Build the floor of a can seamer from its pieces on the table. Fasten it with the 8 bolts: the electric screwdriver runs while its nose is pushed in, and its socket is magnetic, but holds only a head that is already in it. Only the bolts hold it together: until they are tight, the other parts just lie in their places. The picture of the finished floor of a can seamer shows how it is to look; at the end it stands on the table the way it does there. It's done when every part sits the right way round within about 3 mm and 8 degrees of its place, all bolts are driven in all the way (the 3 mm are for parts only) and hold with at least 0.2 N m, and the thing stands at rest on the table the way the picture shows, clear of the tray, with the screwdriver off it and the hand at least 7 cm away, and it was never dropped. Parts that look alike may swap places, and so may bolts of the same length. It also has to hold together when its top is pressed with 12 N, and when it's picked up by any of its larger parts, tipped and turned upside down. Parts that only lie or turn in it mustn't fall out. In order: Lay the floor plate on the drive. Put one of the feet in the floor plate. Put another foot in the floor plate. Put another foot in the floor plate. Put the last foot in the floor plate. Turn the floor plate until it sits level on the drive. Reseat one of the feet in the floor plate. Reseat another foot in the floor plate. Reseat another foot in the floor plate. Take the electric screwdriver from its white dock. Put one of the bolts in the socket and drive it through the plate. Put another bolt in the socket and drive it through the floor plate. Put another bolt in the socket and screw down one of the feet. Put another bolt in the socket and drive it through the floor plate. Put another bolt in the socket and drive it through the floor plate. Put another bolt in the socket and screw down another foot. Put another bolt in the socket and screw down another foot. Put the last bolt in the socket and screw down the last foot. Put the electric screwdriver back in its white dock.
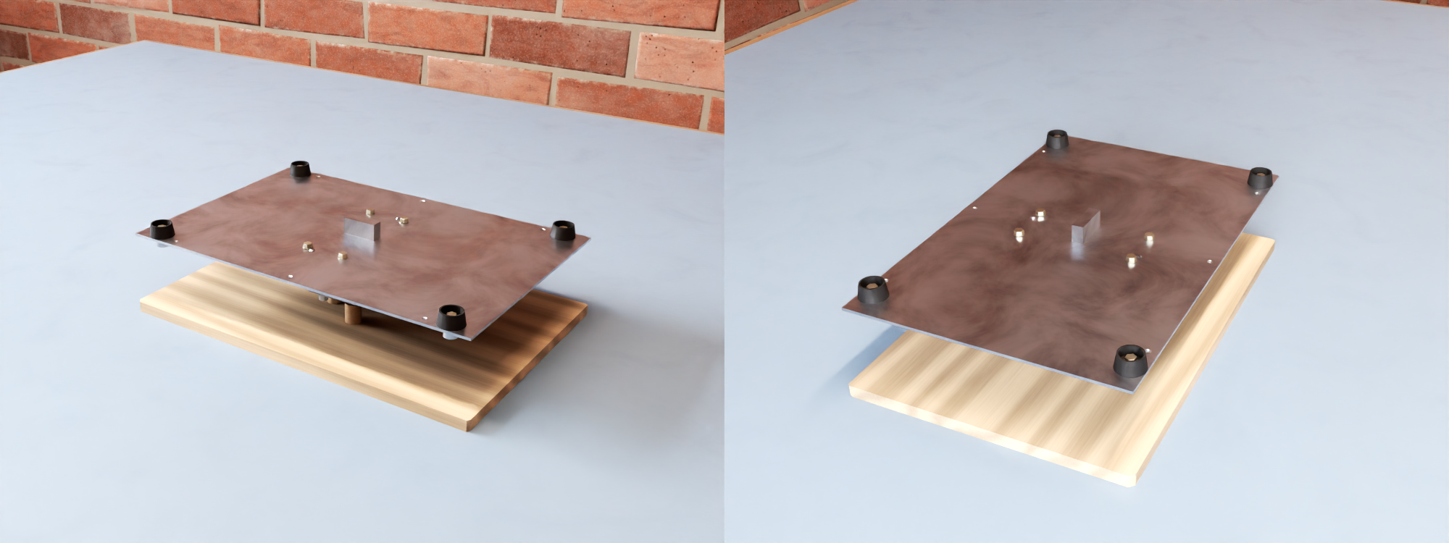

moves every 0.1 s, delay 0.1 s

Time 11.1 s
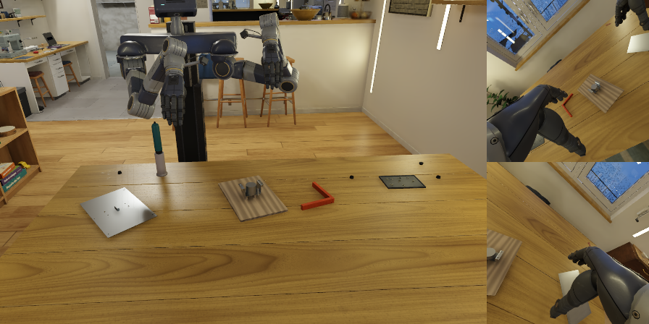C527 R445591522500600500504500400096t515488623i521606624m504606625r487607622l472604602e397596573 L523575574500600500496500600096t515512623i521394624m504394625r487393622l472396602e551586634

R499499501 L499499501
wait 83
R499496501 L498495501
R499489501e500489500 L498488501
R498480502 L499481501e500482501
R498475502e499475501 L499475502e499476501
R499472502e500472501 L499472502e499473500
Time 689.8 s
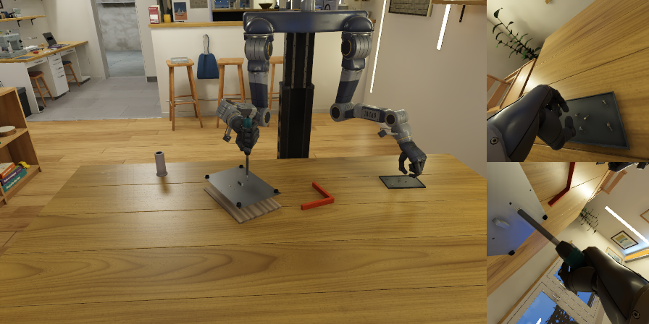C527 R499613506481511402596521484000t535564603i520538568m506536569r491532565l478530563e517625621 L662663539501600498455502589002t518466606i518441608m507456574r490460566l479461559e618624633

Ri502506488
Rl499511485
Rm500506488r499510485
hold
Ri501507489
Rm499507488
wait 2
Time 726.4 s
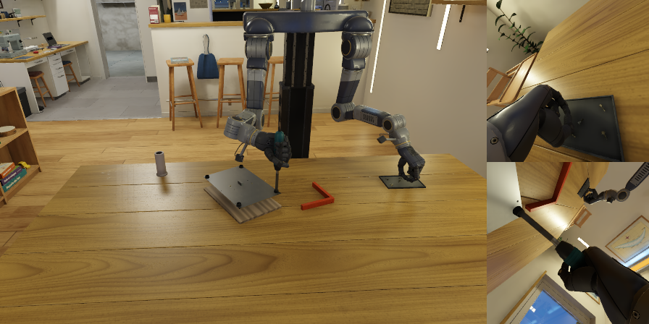C527 R532618485530511405593520532000t535564603i520538568m506536569r491532565l479530563e510620596 L661667537500600499448501586000t518460606i519447608m507455564r490458557l478459552e618624632

Ri500507488
hold
hold
hold
Lt500497498
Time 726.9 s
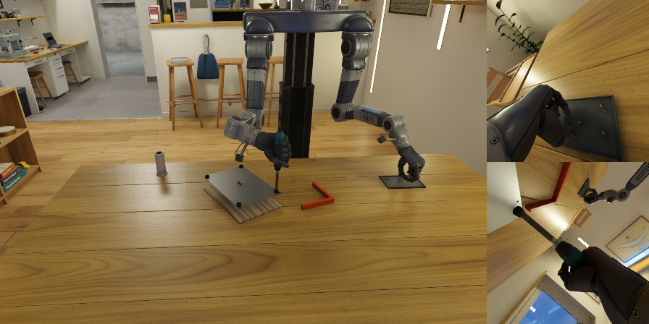C527 R532618485530511405593519532000t535564603i520538568m505536568r491532565l478530563e510620596 L661667537500600499448501586000t518460606i519447608m507455564r490458557l478459552e618624632

Rm500507489
hold
hold
hold
hold
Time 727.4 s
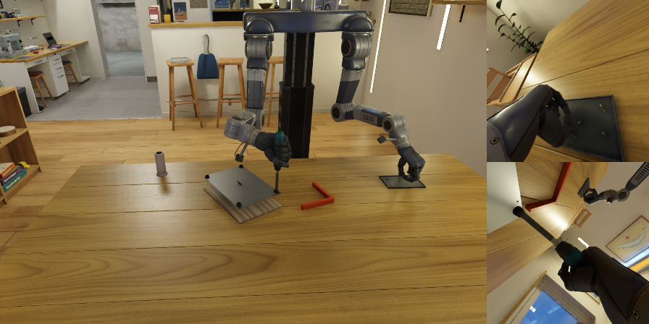C527 R532618485530511405593520532000t535564603i520538568m505536569r491532565l478530563e510620596 L661667537500600499448501586000t518460606i519447608m507455564r490458557l478459552e618624632

Rm501507489 L494500499500495500500
L484500497500487500500
L472499495500478500500
Ri501507489 L464499494500471500500
L461499492500467499500
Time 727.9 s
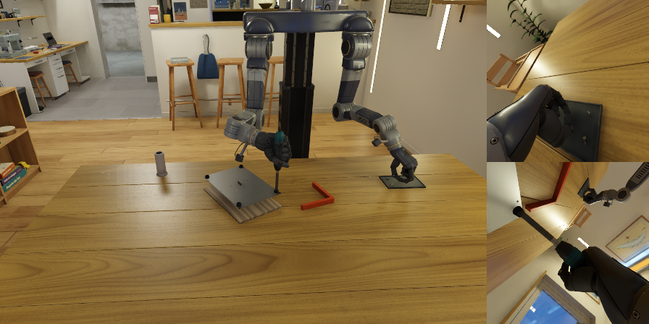C527 R532618485530511405593520532000t535564603i520538568m506536569r491532565l479530563e510620596 L650667535500600500425500567000t518460606i519447608m507455564r490458557l478459552e620625631

L460499492500465499500
L460499492500465500500
L460499492500465501500
L464500493500469500500
Rm500506489 L473505496501477500500
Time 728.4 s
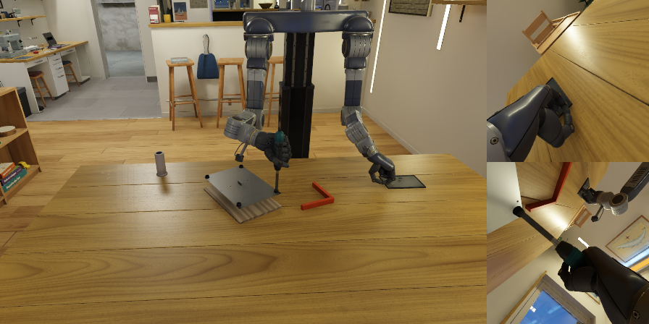C527 R532618485530511405593519532000t535564603i520538568m506536569r491532565l479530563e510620596 L629667530502600499401502510000t518460606i519448608m507455564r490458557l478459552e622623610

L484508498501486501500
L493508499500494501500
L498506500t500498499i500502498
L500503501t500499500i500501500
Lt500502500i500499500
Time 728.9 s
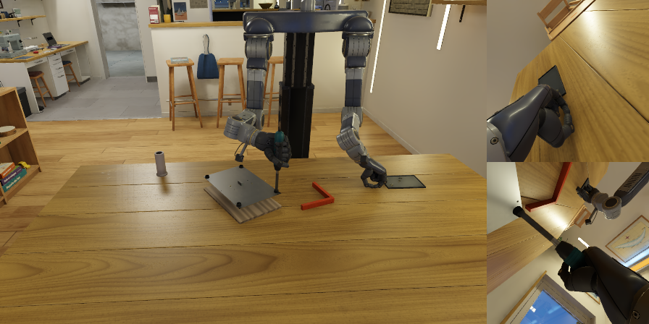C527 R532618485530511405593519532000t535564603i520538568m506536569r491532565l479530563e510620596 L625671529502600500400502497000t518460606i519447608m507455564r490458557l478459552e620622604

Ri502506488m499507489 L500500501t500503500i500497500
Lt500505500i500495500
Lt500505500i499492500m500501502r500501502l500501501
Li499493500m500501505r500501504
Rr498510485 Li499494500m500500506l501503503
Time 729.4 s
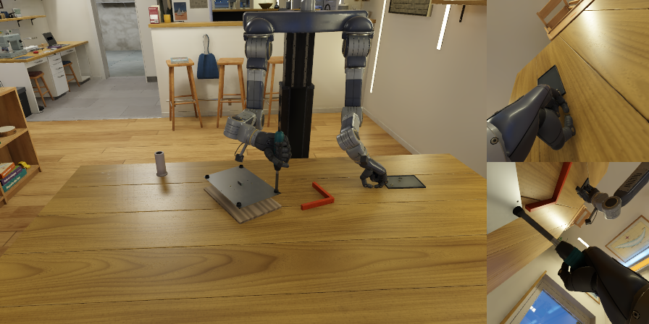C527 R532618485530511405593519532000t535564603i521538568m505536569r491532565l479530563e510620596 L625671529501600500400501497002t518466606i519440607m507456566r490459559l478459553e620622604

Ri501506488 L500495501t500499500i499499500m500500506l501502503
L500485501500501500500t500500501m499500506r500501506l501501506
Rm500507489r499510485 L501482500497508501500t500498499i500503499m499501503r500501504l500500504
L502488501491520502500t500496498i500504498m500500498r499500500l500499500
L502495502487530503500m500500497r500500497l501500497
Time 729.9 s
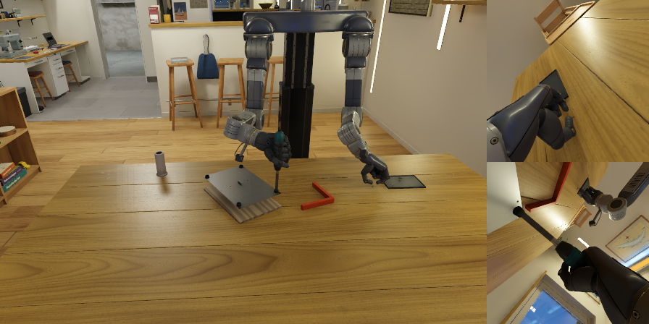C527 R532618484530511405593519532000t535564603i520538568m505536569r490532565l478530563e510620596 L625665529499600494401500512001t518464605i518440607m506457572r490460564l479461558e621623611

Ri500507488 L502498501486534504500t500498499i500502499m500500497l501499497
Rm501506489 L502499500487536505500t500499500i500501500m500500497r500500497l501499498
L503500499489537506500m500500497l500500498
L503500499491536506500t500499500i500501500m500500497r500500497l500500498
L504500498494533505500t500504502i500499502m500500503r500500503l500501502
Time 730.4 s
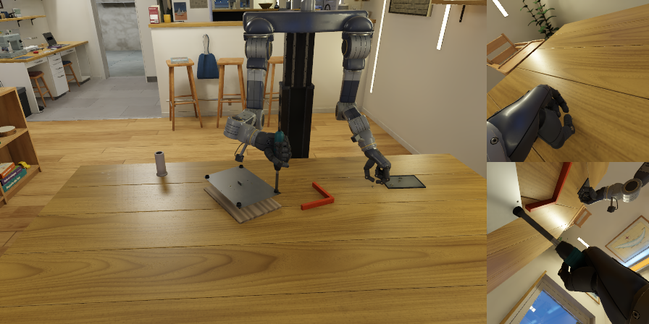C527 R532618485530511405593519532000t535564603i520538568m506536569r490532565l478530563e510620596 L625665528479596481429499571000t518461605i519442606m506456567r490460560l479461554e621624636

L504500498495532504500t500504502m500500504
Rr500510485 L504500497496532504500
L503499497498532505500m500500502r500500502l500500502
L502499496499535504500m500500502r500500502l500500502
L502499496499537503500m500500502r500500502
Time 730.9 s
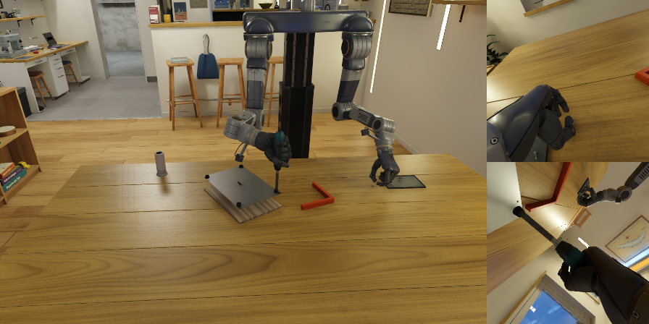C527 R532618485530511405593519532000t535564603i520538568m506536569r491532565l478530563e510620596 L626665527464593494483499599001t518465607i519441608m506457572r490460564l479461558e620625630

L501499496499538503500m500500502r500500502l500500502
Ri501506489 L500499496499539503500m500500502
Rm500507489r499510485 L500499496500539502500
L500499496500539500500
L499499496500539500500
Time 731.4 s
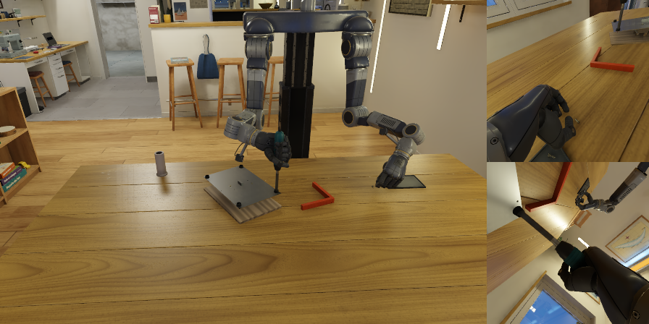C527 R532618485530511405593519532000t535564603i520538568m506536569r491532565l478530563e510620596 L626665526466592521553501585001t518465607i519441608m506457574r490460566l479461559e628622604

L499499497500538500500
L499499497500538500500
L499499497500538500500
Rm499506488 L498500498500531500500
L498502500500522500500
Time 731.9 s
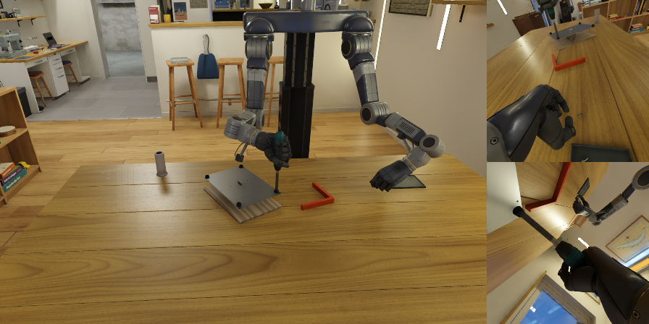C527 R532618485530511405593519532000t535564603i520538568m505536569r491532565l478530563e510620596 L627665524486591538595501532001t518465607i519441608m506457574r490460566l479461559e637608581

L499502501500513500500
hold
hold
hold
Rm500507489
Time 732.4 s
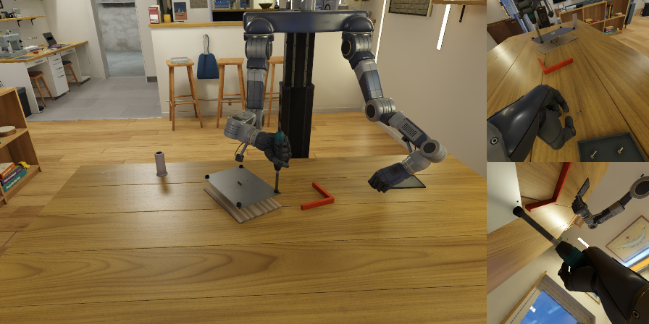C527 R532618485530511405593520532000t535564603i520538568m505536568r491532565l478530563e510620596 L627666524491591540598500521001t518465607i519441608m506457574r490460566l479461559e638605577

hold
hold
hold
hold
Rm501507489
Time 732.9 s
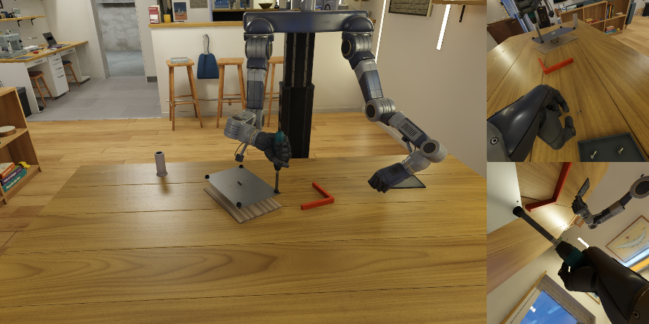C527 R532618485530511405593519532000t535564603i520538568m505536569r491532565l478530563e510620596 L627666524491591540598501521001t518465607i519441608m506457574r490460566l479461559e638605577

hold
hold
hold
Rl498510485
hold
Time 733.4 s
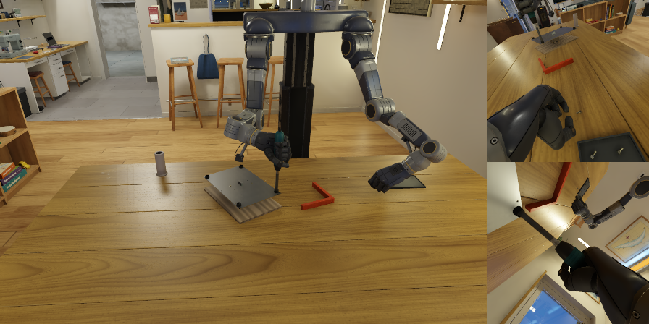C527 R532618485530511405593520532000t535564603i520538568m506536569r491532565l478530563e510620596 L627666524491591540598501521001t518465607i519441608m506457574r490460566l479461559e638605577

hold
Rl499511485
Rm500507489
hold
hold
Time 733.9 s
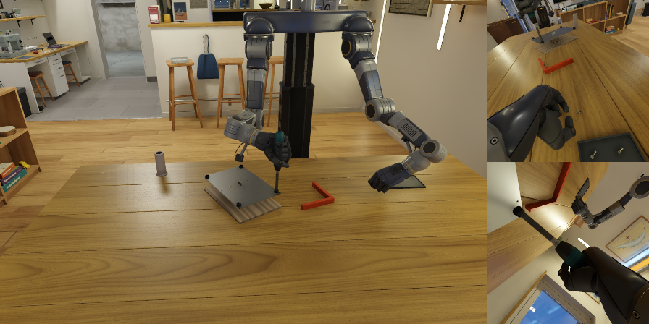C527 R532618485530511405593520532000t535564603i520538568m506536569r491532565l478530563e510620596 L627666524491591540598501521001t518465607i519441608m506457574r490460566l479461559e638605577

hold
hold
hold
Rm499507489l499511485
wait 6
Rm500506489
hold
Rr498510485 L499500503
L496503508
Rm501507489 L493507512
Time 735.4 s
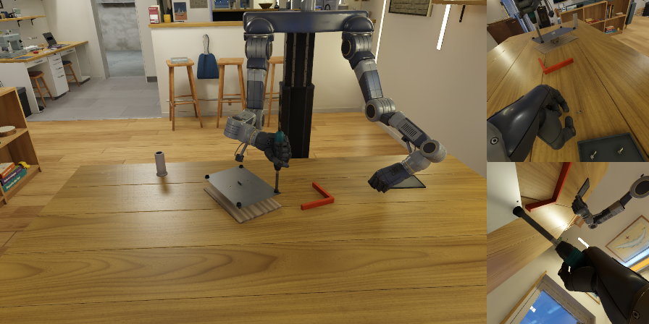C527 R532618485530511405593519532000t535564603i520538568m505536569r490532565l478530563e510620596 L627666525491591540598500521001t518465607i519441608m506457574r490460566l479461559e638606578

Rr499510485 L493509512
L495509509
Ri501507489 L498508505
L499507503
L500504501
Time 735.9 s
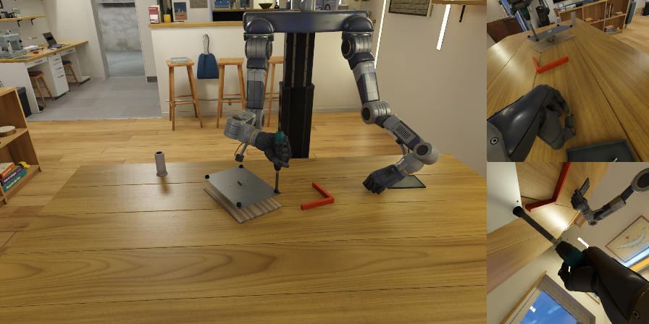C527 R532618485530511405593519532000t535564603i520538568m506536569r490532565l478530563e510620596 L624671529491591540598501521001t518465606i519441608m506457574r490460566l479461559e636609582

hold
Li499499500
Lt499496501i500504501
Rm500506488r500510485
hold
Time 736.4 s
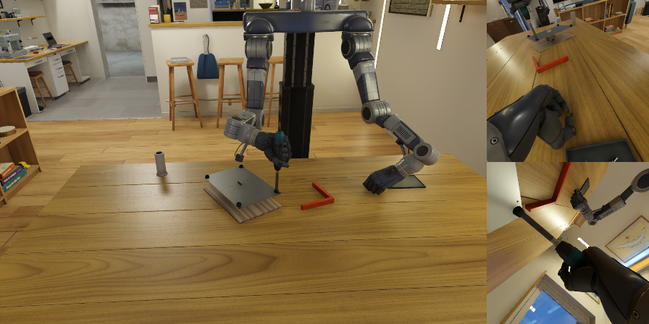C527 R532618485530511405593519532000t535564603i520538568m506536569r491532565l478530563e510620596 L624671529491591540598501521000t519463606i519443608m506457574r490460566l479461559e636609581

Rl500511485 Lt499498500i500505500
Lt499498500i500505500
Ri501506488 L500503502
Rl499511485 L500501502t499497500
Rm499507489 L500499502t499500500i500501500
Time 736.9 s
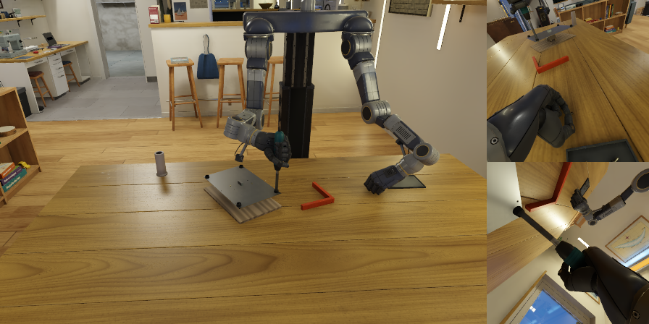C527 R532618485530511405593519532000t535564603i520538568m506536568r491532565l479530563e510620596 L624671529491591540598501521000t518461606i519448608m506457574r490460566l479461559e636609581

L500497502t500498498i501503498m500500498r500500498l500499499
Rr499510485 L500493502i501504497m500500497r500500497l501500497
Rl498510485 L500491501t500496498i501505497m500500497l501499497
L500494501m500500497r500500497
Lm500500497r500500497l500500498
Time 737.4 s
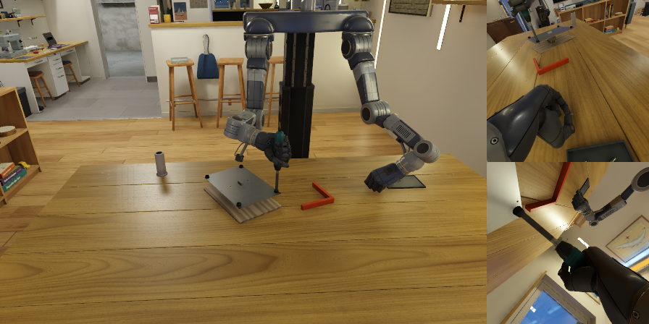C527 R532618485530511405593519532000t535564603i520538568m505536568r491532565l478530563e510620596 L624668529491591540598500521000t518461606i519449608m507457571r490460563l479460557e636610582

Rm500507489 Lm500500497l500500498
Rl499511485 Lm500500497r500500497l500500498
Lm500500497l500499498
Lm500500497r500499498l500499498
Rl499511485 Lt501496498r500499498l500499498
Lm500499498
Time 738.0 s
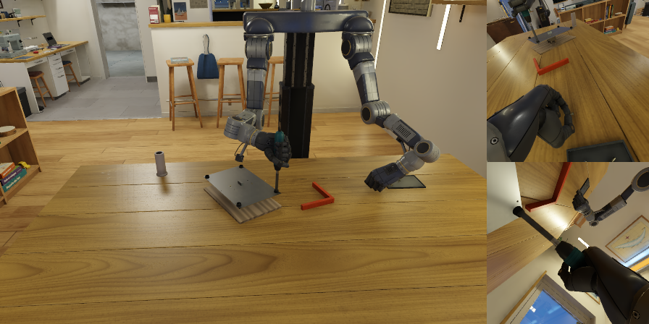C527 R532618485530511405593519532000t535564603i520538568m505536569r491532565l478530563e510620596 L625668529491591540598501521000t518461606i519448608m507457566r490459559l479459553e636610582

Rm501507489 L500498501500495500500r499499499l500499499
L502496501499485500500
R500495501 L504497502499476500500r499499499
R500487502 L505499503500469500500
R506482508497498502500 L504503503500471500500
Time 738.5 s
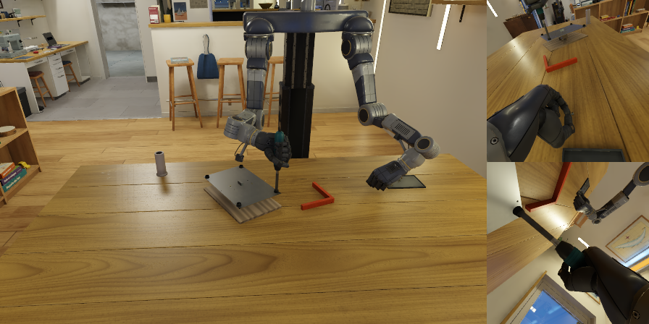C527 R532617484530511405593519532000t535564603i520538568m506536568r491532565l479530563e510620596 L625667529481592535589501546000t518461606i519449608m507456564r490458557l478458552e633616593

R516486518494495506500 L503507503500479500500
R525495527490493508500m500507489 L502509502500488500500
R530503531488492510500 L501508501
R533507533488491510500r498510485 L500506501
R532508533488490510500i501507489
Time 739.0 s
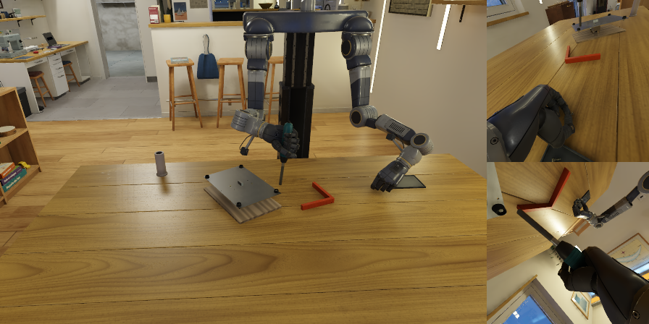C527 R544614497540500408585537537000t535564603i520538568m506536568r491532565l479530563e513623607 L626671529472591529573501569000t518461606i519449608m507456564r489458557l478458552e631619599

R531509533488489510500m499507489 Li501504498
R531509533489488510500
R531509533489488510500
R530510533489488510500
R530511534490487510500r499510485
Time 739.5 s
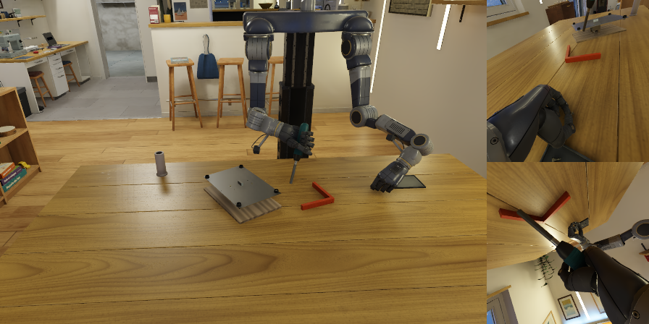C527 R562619515559489420568561542000t535564603i520538568m505536568r490532565l478530563e515625620 L626671529472592529573501569000t519461606i520449608m507456564r489458557l478458552e631619599

R529511534490486509500
R528512534490485509500
R528513533490484509500
R527514533490482509500m500507489
R526515533491481508500
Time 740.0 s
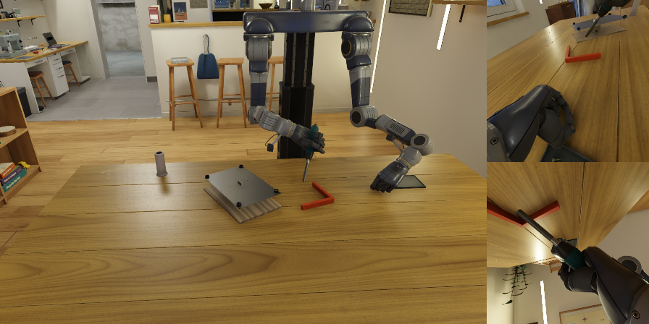C527 R579626534580487442544579543000t535564603i520538568m505536568r490532565l478530563e516624628 L626671529472592529573501569000t519461606i520449608m507456564r489458557l478458552e631619599

R526516533491480507500r500510485
R526517533490479506500i500507489
R524518532490477506500
R524519531490475505500
R522520529489473504500m501507489
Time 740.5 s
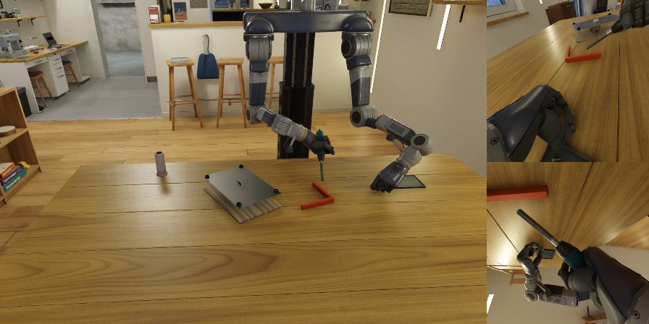C527 R593635553597489480518591539000t535564603i520538568m505536568r491532565l479530563e515625626 L626671529472592529573501569000t519461606i520449608m507456564r489458557l478458552e631619599

R521521528488472503500
R518519525488472502500
R516517521488472501500
R515516517487472501500
R513514514486472501500i501506489
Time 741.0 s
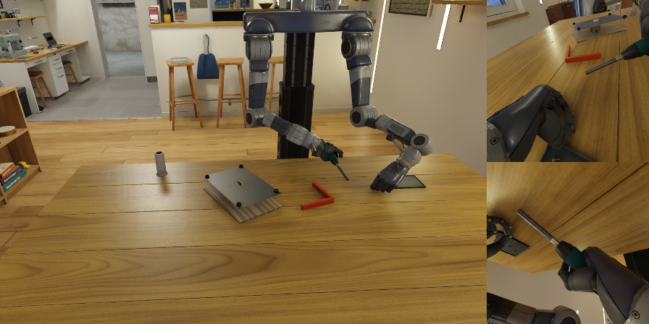C527 R604647568594493534499598521000t535564603i520538568m506536568r491532565l479530563e516624611 L626671529472592529573501569000t519461606i520449608m507456564r489458557l478458552e631619599

R511515507488478502500m500506489r499510485
R511519499492486502500
R509518494496493501500
R507514494
R504510495m499507489
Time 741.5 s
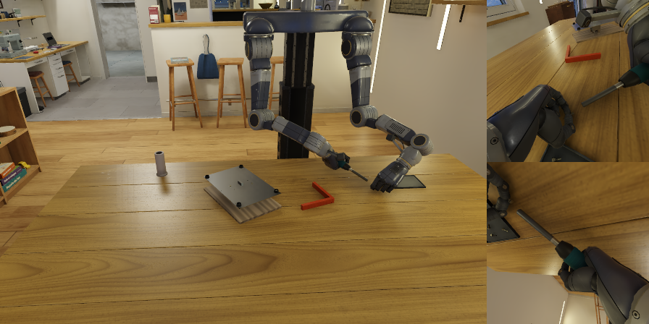C527 R609656570579501561495600505000t535564603i520538568m506536568r491532565l479530563e519621597 L626671529472592529573501569000t519461606i520449608m507456564r489458557l478458552e631619599

R503506497
R501503498r498510485
R500501500499500501500
hold
hold
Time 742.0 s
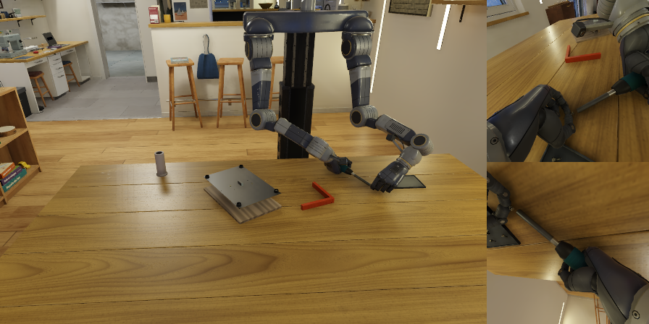C527 R610659569579502561494600505000t535564603i520538568m505536568r490532565l478530562e520620596 L626671529472592529573501569000t519461606i520449608m507456564r489458557l478458552e631619599

hold
Rm500507489
Rr499510485
hold
hold
Rm501507489l500511485
Rr500510485
hold
Ri501506488l499511485
hold
hold
hold
hold
Rm500507489
Rr499510485
Ri501507489
Rm499507489
Rl498511486
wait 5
Rl499510485
R501499500r498509484 Lt501491496i501508495m500500501r500500501l501501501
R504498498m500507489 Lt502485492i502513491
R506498497 Lt502482489i503516488r500499500
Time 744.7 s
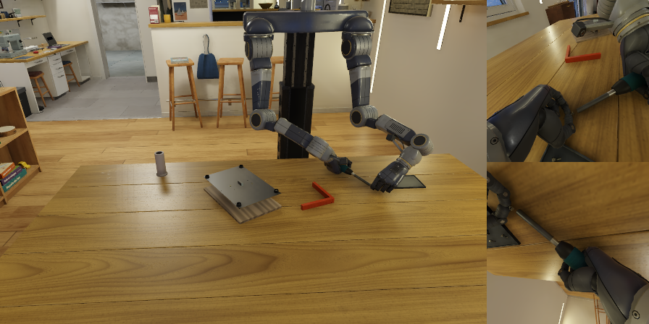C527 R611659569579502561494600505000t535564603i520538568m505536568r490532564l478530563e521620595 L626671529472592529573501569000t519461606i520449608m507456564r490458557l478459552e631619599

R504499497r499510485 L499501501m500500499r500499499l500499499
R502499498 Lr500499498
R501500499m501507489 Lm500499498
R502500499 Ll500500499
R502501498
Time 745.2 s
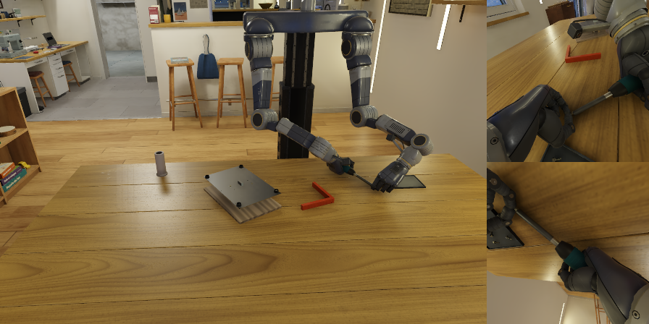C527 R613659567580502561494600505000t535564603i520538568m506536568r490532564l478530563e522619594 L626671529472592529573501569000t519461606i519449608m507455563r490457556l478458551e631619599

R503501497
R504502497
R504502497
R503501497
Rr500510485
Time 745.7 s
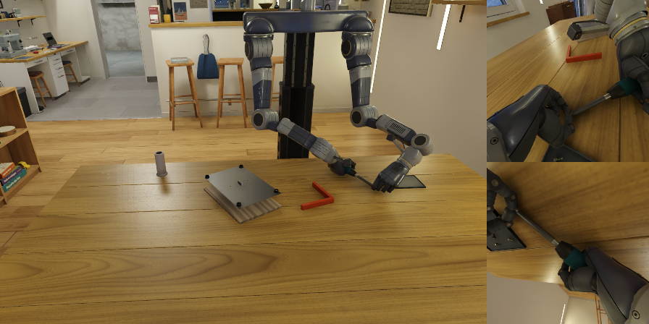C527 R614660566580502560494600504000t535564603i520538568m506536568r490532564l478530563e522619593 L626671528472592528573501569000t518461606i519448608m507455563r490457556l478458551e631619598

Rm500507489
R499499500
R497498501
R497498501l500511485
R497498502 Lt504482488
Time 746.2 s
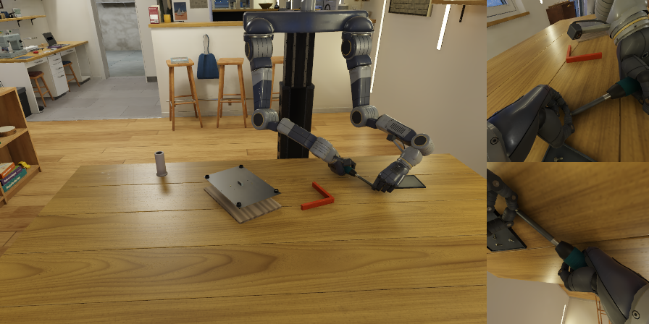C527 R614659566580502560494600504000t535564603i520538568m506536568r491532564l478530563e522619593 L627671528472592528573501569000t518460606i519448608m507455563r490457556l478458551e631619598

hold
hold
hold
Rr499510486
Rm499507489l499510485
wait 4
R499499502l499510485 Lt504482489
R496499503
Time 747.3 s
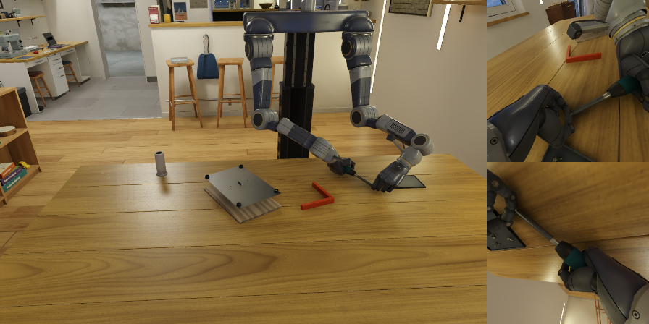C527 R613659567580502560494600504000t535564603i520538568m505536568r491532565l478530563e522619593 L626671528472592528573501569000t518460606i519448608m507455563r490457556l478458551e631619599

R494498504
R494498504m500507489
R495498504501500501500
R496499503
R496500502500499501500r498510486
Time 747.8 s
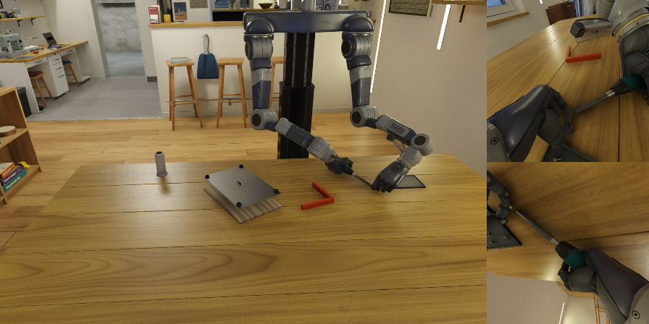C527 R611659568579502561494600506000t535564603i520538568m505536568r491532565l478530563e520620595 L626671529472592529573501569000t518460606i519448608m507455563r490457556l478458551e631619599

L498502503
Rm501507489
hold
hold
Rr499510486
hold
hold
Rl499510484
Rm500507489
Li504517487
Rr500510486
Ri500507489
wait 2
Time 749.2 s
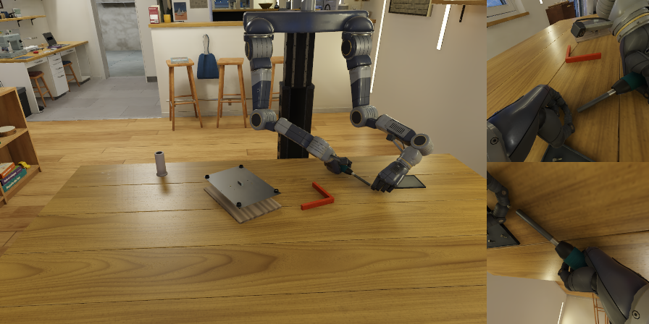C527 R610659569579502561493600505000t535564603i520538568m505536568r491532564l478530562e520620595 L626671529472592528573501569000t518460606i519448608m507455563r490457556l478458551e631619599

Rm499507489
Ri501507489
hold
Rl499511485
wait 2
Rr499510485
Rm500507489
R500499500
R503499498
R505498496
R504498496 L499501502
R502499497m501507489 Lt505482489
R501500499
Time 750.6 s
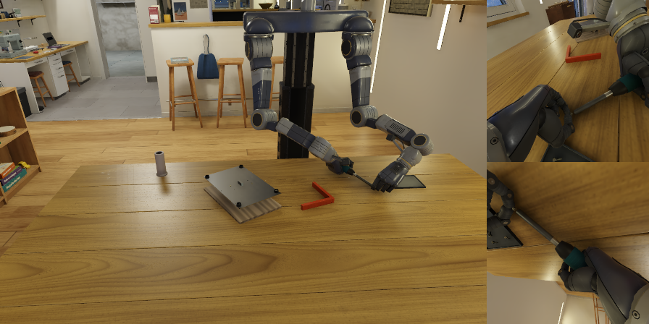C527 R612659567579502561493600506000t535564603i520538568m505536568r491532564l478530562e521619593 L626671529472592529573501569000t518460606i519448608m507455563r490457556l478458551e631619599

R501500499
R502500499
R502501499i501507489
R504502497
R505502496
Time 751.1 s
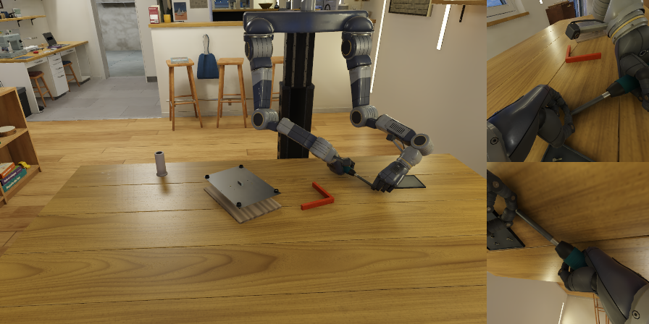C527 R613659566579502561493600505000t535564603i520538568m506536568r491532564l478530562e522619592 L626671529472592528573501569000t518460606i519448608m507455563r490457556l478458551e631619599

Rm500507489
R502501498l500511485 L498502503
Rr498510486
R500500500
R498499501
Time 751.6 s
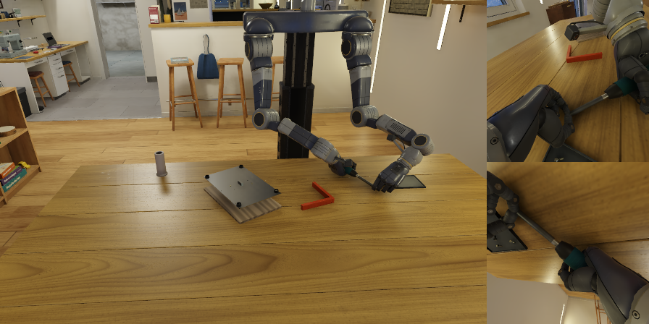C527 R614660565580503560493600504000t535564603i520538568m506536568r490532564l479530562e523618591 L627671528472592528573501569000t518460606i519448608m507455563r490457556l478458551e631619598

R496498502
R496498502r499510486
R497498502l499511485
Rm499507489
hold
